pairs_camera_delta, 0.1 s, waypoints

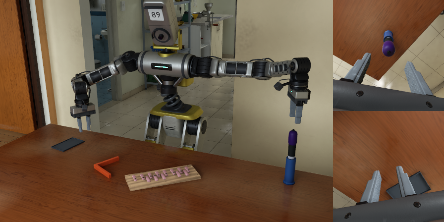R -404 87 1894, 2 94 33, -84 20 -51, 30. L 511 24 1525, 1 94 33, 4 -33 94, 66. Base. Camera 829, -2 -94 -33

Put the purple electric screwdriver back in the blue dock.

done
